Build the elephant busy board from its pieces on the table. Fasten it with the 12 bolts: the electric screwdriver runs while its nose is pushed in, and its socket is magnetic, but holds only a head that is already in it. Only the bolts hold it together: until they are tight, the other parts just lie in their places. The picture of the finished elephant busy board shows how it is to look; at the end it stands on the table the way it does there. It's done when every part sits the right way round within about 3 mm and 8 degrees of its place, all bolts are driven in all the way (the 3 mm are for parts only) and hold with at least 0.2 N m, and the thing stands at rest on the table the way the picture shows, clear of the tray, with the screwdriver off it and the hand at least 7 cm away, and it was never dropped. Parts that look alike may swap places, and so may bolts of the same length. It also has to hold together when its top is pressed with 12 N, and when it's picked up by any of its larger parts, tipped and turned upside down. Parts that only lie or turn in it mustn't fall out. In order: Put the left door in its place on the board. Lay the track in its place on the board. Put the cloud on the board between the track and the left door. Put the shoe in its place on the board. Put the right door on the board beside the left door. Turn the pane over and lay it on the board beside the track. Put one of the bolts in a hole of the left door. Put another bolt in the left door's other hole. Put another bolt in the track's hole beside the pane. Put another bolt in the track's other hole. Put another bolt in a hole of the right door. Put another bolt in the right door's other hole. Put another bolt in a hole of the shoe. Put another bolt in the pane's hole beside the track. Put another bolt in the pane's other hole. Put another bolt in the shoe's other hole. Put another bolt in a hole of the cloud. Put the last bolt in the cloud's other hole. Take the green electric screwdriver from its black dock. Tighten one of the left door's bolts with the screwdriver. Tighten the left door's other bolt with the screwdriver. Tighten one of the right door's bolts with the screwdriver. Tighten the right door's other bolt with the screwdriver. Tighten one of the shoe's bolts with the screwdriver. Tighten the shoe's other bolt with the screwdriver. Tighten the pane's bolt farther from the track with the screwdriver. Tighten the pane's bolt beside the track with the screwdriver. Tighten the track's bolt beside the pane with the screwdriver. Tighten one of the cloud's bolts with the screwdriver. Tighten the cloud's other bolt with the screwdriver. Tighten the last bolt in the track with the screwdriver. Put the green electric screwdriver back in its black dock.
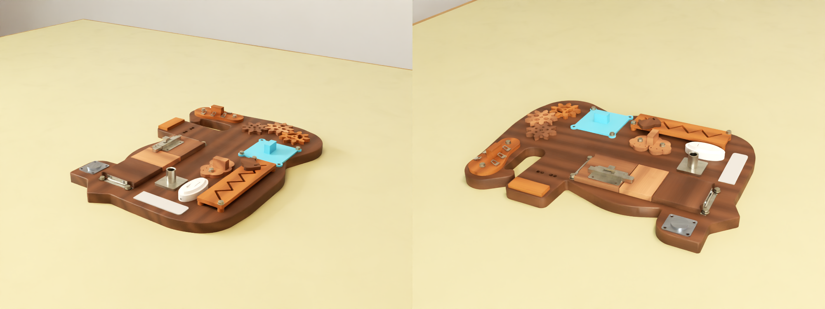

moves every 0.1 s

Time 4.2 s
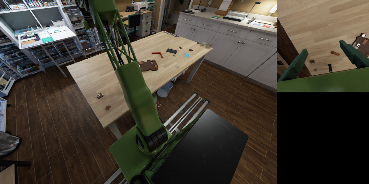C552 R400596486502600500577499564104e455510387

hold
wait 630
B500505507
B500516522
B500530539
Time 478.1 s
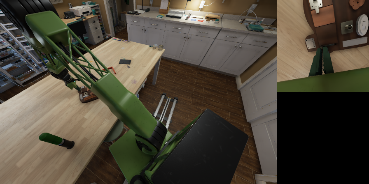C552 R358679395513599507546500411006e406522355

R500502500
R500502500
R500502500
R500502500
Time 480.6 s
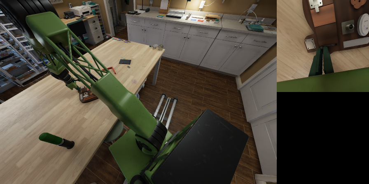C552 R358680395513599507546500411012e405523355

hold
hold
R500501500
hold
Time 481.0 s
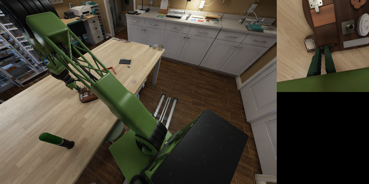C552 R358680395513599507546500411012e405523355

hold
hold
hold
hold
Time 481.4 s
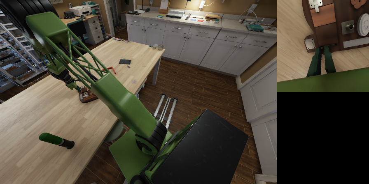C552 R358680395513599507546500411012e405523355

hold
hold
hold
hold
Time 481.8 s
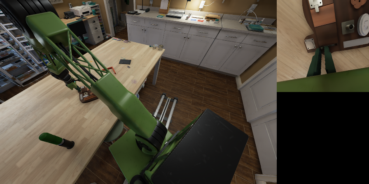C552 R358680395513599507546500411012e405523355

hold
hold
hold
hold
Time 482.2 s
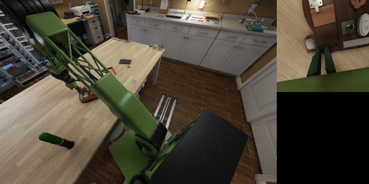C552 R358680395513599507546500411012e405523355

hold
hold
hold
hold
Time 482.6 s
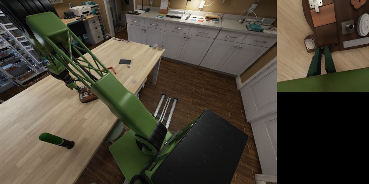C552 R358680395513599507546500411012e405523355

hold
hold
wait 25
R500499500
R500489500
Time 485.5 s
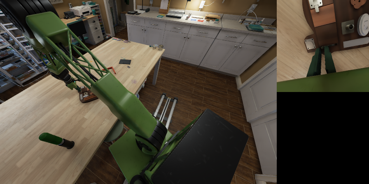C552 R358680395513599507546500411012e405523355

R500476500
R503472505498497503500
R507478511496495506528
R512487518494493509500
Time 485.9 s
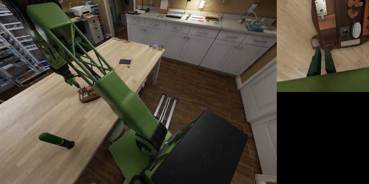C552 R359671397509600504550500413012e412517355

R514494520492491511500
R515498522492490512500
R515499522492491512500
R515498520491491512500
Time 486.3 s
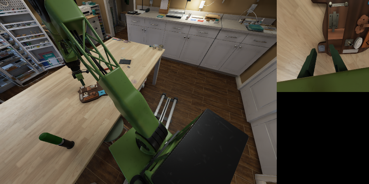C552 R366669406492599493561499421040e423514365

R515499521490490511500
R515498521490490511500
R516498522489490511500
R517498522489489511500
